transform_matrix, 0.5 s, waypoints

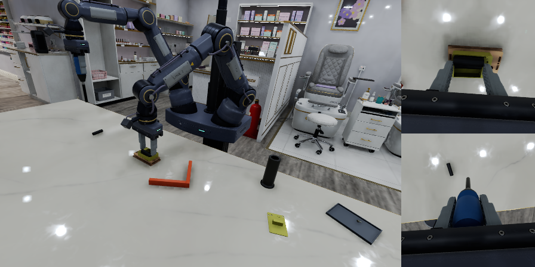R 502 -390 1042, 0 0 -100, -6 -100 0, 37. L 530 29 812, -6 -7 -100, -5 -100 7, 48. Base. Camera 978 500 1192, -79 -44 -43, -52 85 8
right matrix: 0.998 -0.060 -0.002 0.502 -0.060 -0.998 -0.002 -0.390 -0.002 0.002 -1.000 1.042; gripper: 0.037
left matrix: 0.997 -0.049 -0.062 0.530 -0.053 -0.996 -0.066 0.029 -0.059 0.069 -0.996 0.812; gripper: 0.048
base: 0.000 0.000 0.000

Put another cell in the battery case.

right matrix: 0.998 -0.060 0.000 0.502 -0.060 -0.998 0.003 -0.389 0.000 -0.003 -1.000 1.043; gripper: 0.000
left matrix: 0.997 -0.053 -0.050 0.530 -0.054 -0.999 -0.006 0.027 -0.050 0.009 -0.999 0.809; gripper: 0.042
base: 0.000 -0.001 0.000
